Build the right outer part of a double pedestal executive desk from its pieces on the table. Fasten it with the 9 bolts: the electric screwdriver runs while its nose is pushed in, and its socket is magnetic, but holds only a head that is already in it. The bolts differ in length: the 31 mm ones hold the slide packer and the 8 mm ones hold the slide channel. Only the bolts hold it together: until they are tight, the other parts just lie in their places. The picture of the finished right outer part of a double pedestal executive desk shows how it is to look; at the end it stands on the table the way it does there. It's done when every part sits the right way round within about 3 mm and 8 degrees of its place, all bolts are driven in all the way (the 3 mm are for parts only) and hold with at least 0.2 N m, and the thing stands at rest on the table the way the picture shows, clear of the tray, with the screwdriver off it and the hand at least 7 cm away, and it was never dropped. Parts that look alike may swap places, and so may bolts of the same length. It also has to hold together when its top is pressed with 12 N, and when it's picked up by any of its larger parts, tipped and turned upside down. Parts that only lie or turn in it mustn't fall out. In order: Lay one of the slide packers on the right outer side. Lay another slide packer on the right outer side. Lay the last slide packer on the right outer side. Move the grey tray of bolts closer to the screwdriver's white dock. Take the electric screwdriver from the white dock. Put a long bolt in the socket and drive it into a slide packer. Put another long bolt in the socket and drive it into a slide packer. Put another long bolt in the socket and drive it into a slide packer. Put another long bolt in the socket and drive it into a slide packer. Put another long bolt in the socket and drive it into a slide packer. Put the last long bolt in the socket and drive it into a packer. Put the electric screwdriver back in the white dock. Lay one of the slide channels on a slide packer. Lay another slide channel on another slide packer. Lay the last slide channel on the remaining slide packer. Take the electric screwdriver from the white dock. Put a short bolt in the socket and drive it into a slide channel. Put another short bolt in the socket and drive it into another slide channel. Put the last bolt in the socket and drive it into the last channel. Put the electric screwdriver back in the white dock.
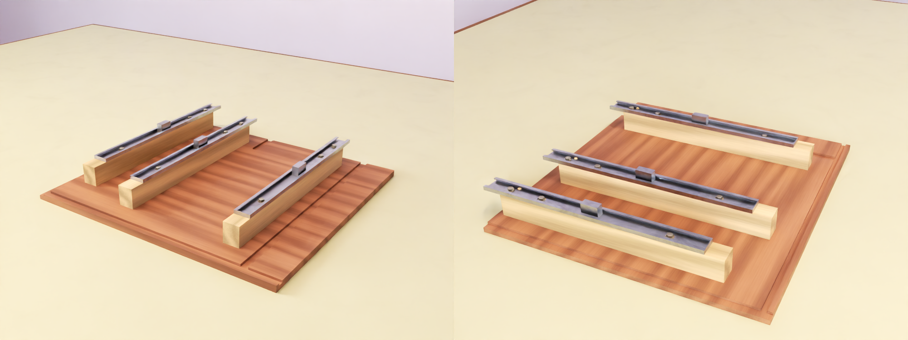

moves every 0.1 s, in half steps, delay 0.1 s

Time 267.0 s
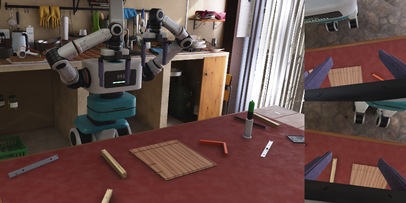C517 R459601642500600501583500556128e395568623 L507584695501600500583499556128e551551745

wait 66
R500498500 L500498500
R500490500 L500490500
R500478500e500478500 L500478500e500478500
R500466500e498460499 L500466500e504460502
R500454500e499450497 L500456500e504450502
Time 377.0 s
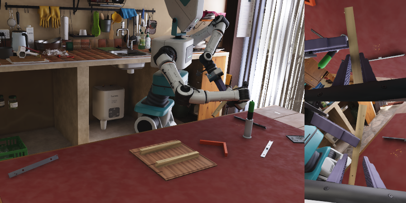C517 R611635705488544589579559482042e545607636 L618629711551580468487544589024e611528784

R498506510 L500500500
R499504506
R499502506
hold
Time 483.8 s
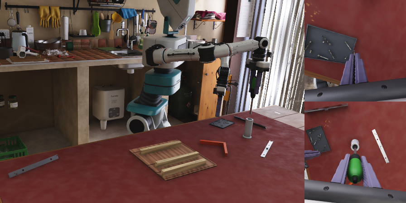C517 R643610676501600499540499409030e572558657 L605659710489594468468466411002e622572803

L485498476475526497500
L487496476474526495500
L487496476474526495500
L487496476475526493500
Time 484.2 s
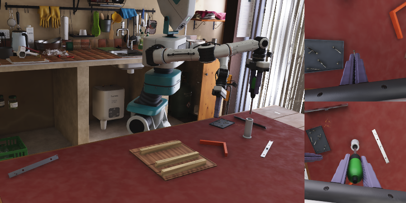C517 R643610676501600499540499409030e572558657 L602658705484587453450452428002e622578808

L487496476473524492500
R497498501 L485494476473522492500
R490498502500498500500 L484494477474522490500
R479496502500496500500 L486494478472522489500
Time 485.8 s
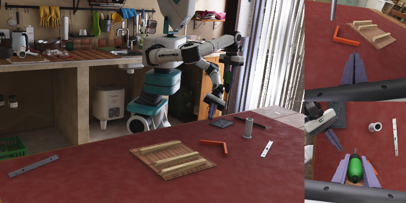C517 R604605678501600499564499424030e546556633 L589653685470536412409462515002e610614819

R433490503499484502500 L488492479468508479500
R439492503501488503500 L488492479468506479500
R447496500501490503500 L489494480470506480500
R456498500499490502500 L489494480471506478500
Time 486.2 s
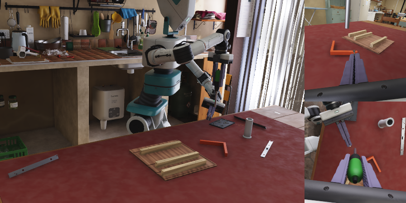C517 R591604678501600499572499431030e538556628 L587652680469519407406481527002e596630817

R465498500500492500500 L487494481472504480500
R478500501502494501500 L489494486476502485500
R487502501 L493496490483500488500
R493504501 L496498494491500491500
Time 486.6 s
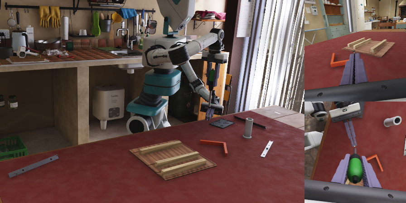C517 R585604678501600500575499434030e534557626 L584651677469507405405498531002e585639813

R497504501
L500500500498500499500
hold
hold
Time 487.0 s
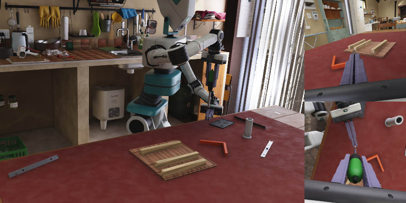C517 R585605678501600500575499434030e534557626 L584651677468505405405500532002e584639813

hold
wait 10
R500508500
R500520500498500499500
R500528500
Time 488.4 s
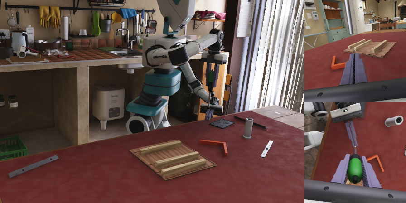C517 R585606678501600500575499434030e534558626 L584651677468505405405500532002e584639813

R500528500
R500526500
R499522502
R501516503
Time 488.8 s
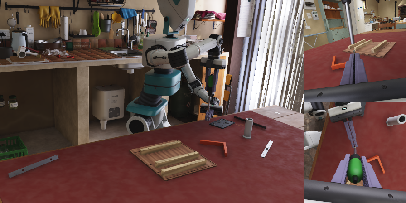C517 R585612678501600499575499434030e534561625 L584651677468505405405500532002e584639813

R502512501
R500510500
R498508499
R498508499
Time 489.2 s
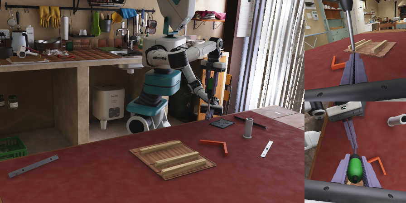C517 R585616678501600499575499434030e533562625 L584651677468505405405500532002e584639813

R501510498
R501512498
R499514497
R498514499
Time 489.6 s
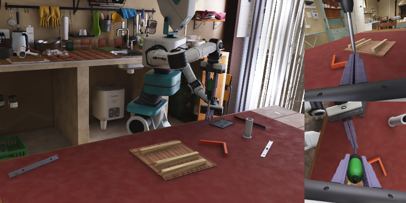C517 R585617678501600500575499434030e533563625 L584652677469506405405500531002e584639813

R500516500e500498500 L498492499498500499490
hold
hold
R500506500
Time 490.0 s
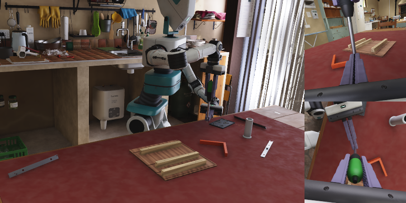C517 R585619678501600499575499434030e533562625 L584651677469506405405500531000e584639813

hold
R500500500 L498494499497500501500
R502496501
R500494500
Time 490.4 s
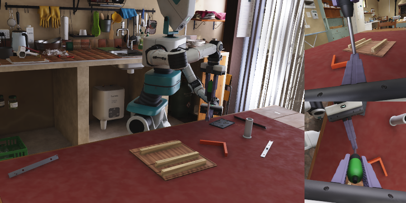C517 R585618678500600499575500434030e533562625 L584651677469506405405500531000e584639813

R500494500
hold
L499502502500500500507
hold
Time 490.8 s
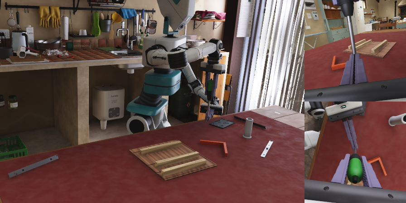C517 R585617678501600499575499434030e533562625 L584650677469505405405500531002e584639813

hold
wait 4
R500498500
hold
hold
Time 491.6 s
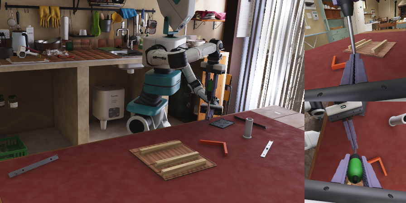C517 R585618678501600499575499434030e533562625 L584650677469505405405500531002e584639813

L500500500
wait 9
L500500500500500500518
hold
hold
hold
hold
hold
hold
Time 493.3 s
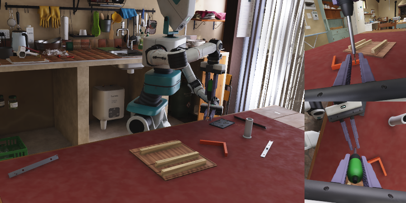C517 R585618678501600499575499434030e533562625 L584651677469505405405500531020e584639813

L500500500
L501500503
R500498500 L503504512
R500496500 L507506523502500501500
R499496497 L511508529505500504500
R499496493500502500500 L512508532508500506497
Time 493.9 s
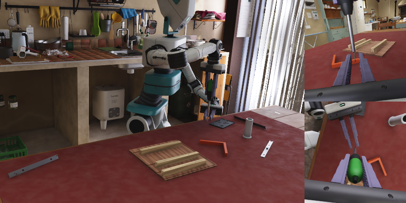C517 R585617678501600499575499434030e533562625 L585652680469506405405499531020e584639816

R497496488500504500500 L513510530516498509500
R494494480500506500500 L512508527522498514500
R491496472500506500500 L512508523526498516500
R491498463500508500500 L511506518529496518500
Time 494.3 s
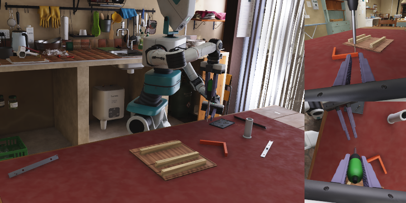C517 R584617675501600499573499431030e529562624 L588653687469516406405487529017e592632823

R489500456500512500500 L511506518531494519497
R486500448500514500500 L513506519529494518500
R484500442499514502500 L513508519529492518497
R483500440499516502500 L511508520531490519500
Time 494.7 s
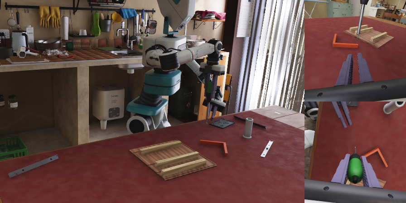C517 R581617664501600500566499425030e520565621 L591655691470533410407469519011e605619826

R484500438498516499500 L511506520531490519497
R483500440498516499500 L511506520529490518500
R483502440500514500500 L511508520529488518500e535434490
R484502438500514500500 L512508521530486516500
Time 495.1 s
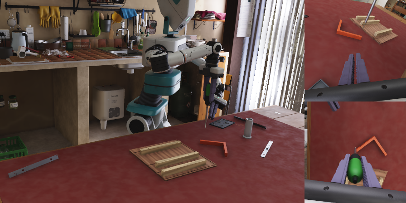C517 R578617651501600499557499418030e510567620 L593656695472548417411454503006e614604824

R482502437500516500500 L511506520528484515500
R481502436500516500500 L510506522528484515500
R481502436498516499500 L512506521529484513500
R482500437498516499500 L513506519529482513500
